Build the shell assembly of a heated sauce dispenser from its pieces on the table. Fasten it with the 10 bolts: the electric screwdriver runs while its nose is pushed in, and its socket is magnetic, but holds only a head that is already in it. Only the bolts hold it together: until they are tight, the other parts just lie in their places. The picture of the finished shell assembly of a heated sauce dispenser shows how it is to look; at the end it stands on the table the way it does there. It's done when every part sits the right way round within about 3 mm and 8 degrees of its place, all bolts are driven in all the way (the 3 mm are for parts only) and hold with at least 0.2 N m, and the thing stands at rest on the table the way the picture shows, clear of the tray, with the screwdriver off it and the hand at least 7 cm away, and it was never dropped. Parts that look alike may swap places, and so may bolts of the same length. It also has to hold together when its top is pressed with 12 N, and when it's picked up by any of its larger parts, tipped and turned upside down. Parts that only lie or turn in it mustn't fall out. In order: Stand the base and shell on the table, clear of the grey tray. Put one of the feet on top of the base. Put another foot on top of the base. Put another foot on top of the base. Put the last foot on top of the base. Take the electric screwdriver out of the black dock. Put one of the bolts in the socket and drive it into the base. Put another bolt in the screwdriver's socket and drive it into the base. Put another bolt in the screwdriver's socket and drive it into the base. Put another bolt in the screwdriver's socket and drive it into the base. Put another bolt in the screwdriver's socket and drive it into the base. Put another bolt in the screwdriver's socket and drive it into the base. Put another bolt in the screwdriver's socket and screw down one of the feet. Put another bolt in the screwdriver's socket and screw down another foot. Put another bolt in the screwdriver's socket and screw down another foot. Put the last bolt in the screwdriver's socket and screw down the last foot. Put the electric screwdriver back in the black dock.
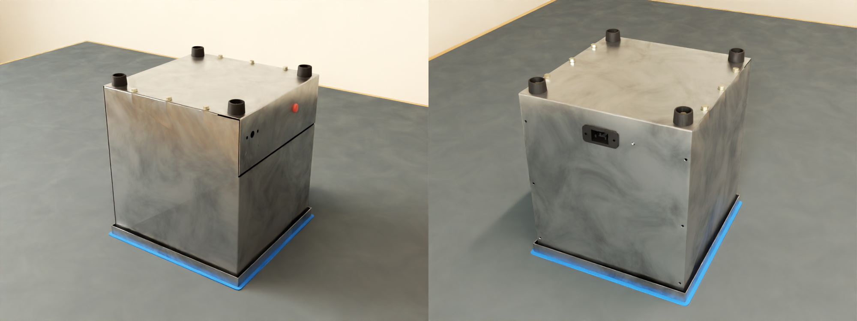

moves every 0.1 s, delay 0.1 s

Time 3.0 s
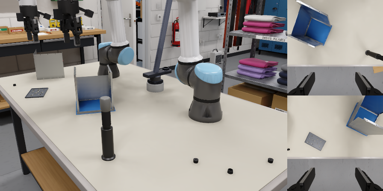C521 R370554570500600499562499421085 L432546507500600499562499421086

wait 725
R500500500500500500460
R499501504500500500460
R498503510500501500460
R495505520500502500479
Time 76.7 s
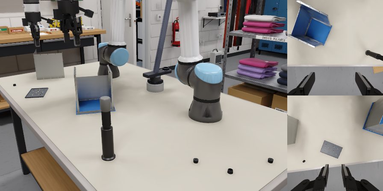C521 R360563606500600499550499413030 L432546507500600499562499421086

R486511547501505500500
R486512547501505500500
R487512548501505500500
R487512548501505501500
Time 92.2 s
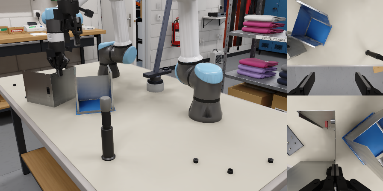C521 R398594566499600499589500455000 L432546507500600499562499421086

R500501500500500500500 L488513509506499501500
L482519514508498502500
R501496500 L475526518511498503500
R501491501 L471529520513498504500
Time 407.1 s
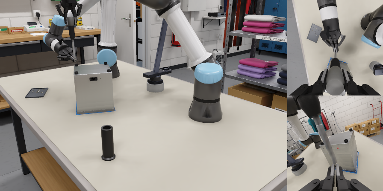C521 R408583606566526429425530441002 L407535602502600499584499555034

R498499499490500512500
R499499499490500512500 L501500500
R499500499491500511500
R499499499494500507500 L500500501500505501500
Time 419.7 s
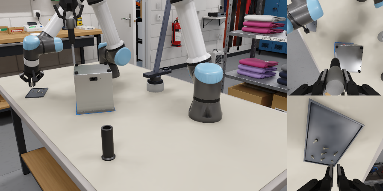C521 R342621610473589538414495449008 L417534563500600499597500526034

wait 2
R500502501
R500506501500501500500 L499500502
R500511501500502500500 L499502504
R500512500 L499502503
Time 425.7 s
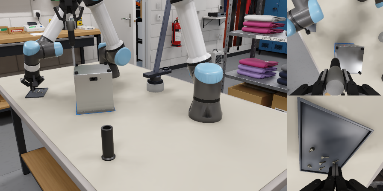C521 R342628610474589538413496451000 L417536564500600499597500526034

R500488499500497499514
R501484498499491497509 L500501500
R502488498498483495500
R503494497498475492500
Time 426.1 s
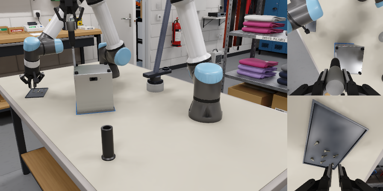C521 R343623610473590535418498443007 L417537564500600499597500526034

R504499496498471490500
R505500496498469490500
R505501496497469490500
R505501496497469489500 L500500500
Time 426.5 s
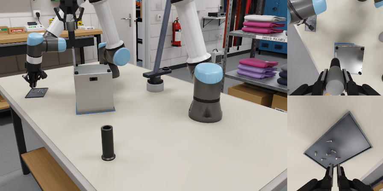C521 R345622608474594520451505413008 L417537564500600499597500526034

R505500496498469489500
R505500496497469489500 L500500500
R505500496497471490500 L501501500
R505500497498474492500 L501503500
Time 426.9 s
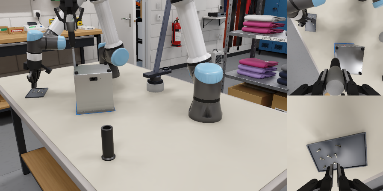C521 R347622606483598506497506400008 L417537564500600499597500526034

R503500497498481494500 L500504500
R502500498499487495500 L500506500
R501500499500493497500 L500506500
hold
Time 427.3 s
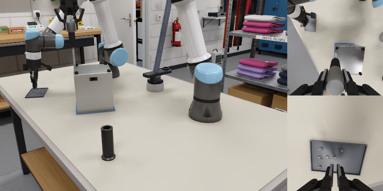C521 R348622605490600501523504403008 L417538564500600499597501526034

hold
L500505500
hold
hold
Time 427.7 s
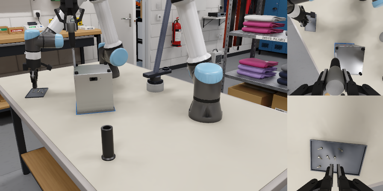C521 R348622605491600501524503403008 L417538564500600499597501526034

hold
hold
hold
hold
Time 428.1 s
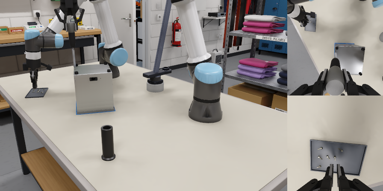C521 R348622605491600501524503403008 L417538564500600499597501526034

hold
hold
hold
L500505500
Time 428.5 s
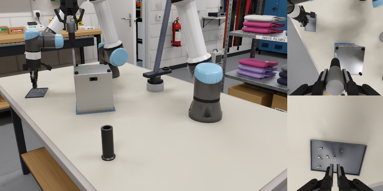C521 R348622605491600501524503403008 L417539564500600499597501526034

hold
hold
hold
hold
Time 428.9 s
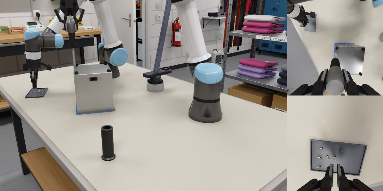C521 R348622605491600501524503403008 L417539564500600499597501526034

hold
hold
hold
hold
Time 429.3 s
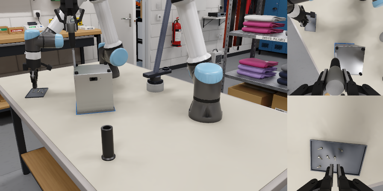C521 R348622605491600501524503403008 L417539564500600499597501526034

hold
hold
hold
hold
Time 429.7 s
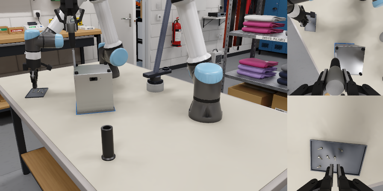C521 R348622605491600501524503403008 L417539564500600499597501526034

hold
L500505500
hold
hold
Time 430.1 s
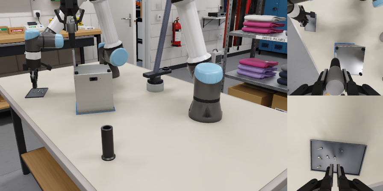C521 R348622605491600501524503403008 L417539564500600499597501526034

hold
hold
hold
hold
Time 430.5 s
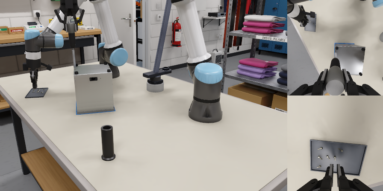C521 R348622605491600501524503403008 L417539564500600499597501526034

hold
hold
hold
L500505500
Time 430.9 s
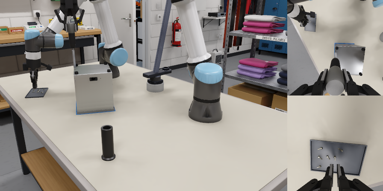C521 R348622605491600501524503403008 L417539564500600499597501526034

hold
hold
hold
L500504501
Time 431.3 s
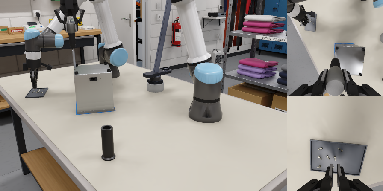C521 R348622605491600501524503403008 L417539564500600499596501527034

hold
hold
L500505500
hold
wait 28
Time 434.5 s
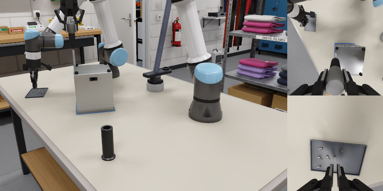C521 R348622605491600501524503403008 L417539564500600499597501526034

hold
hold
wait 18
R500503500 L500502500
R500508501500502500500 L500499500
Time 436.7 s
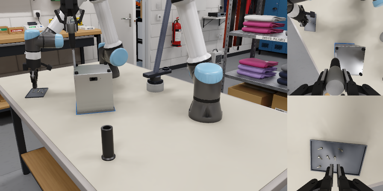C521 R348622605491600501524503403008 L417539564500600499597501526034

R501511501 L499496500
R500510500500502500500 L499492500
R500508499 L500484499
R500504499 L501478498
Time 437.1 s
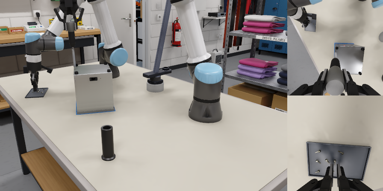C521 R348626605491600502521503402008 L417537564500600499597500526034

R500502500 L501480498
R499502500 L500486499
R500503500 L500492500
R500503500 L500496500
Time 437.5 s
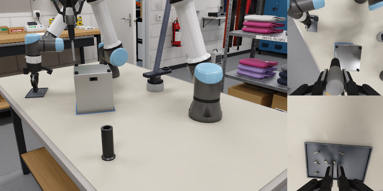C521 R348628605491600502521503402008 L417529564500600499597500526034

R500502500
R500502500
hold
R500502500500500500503
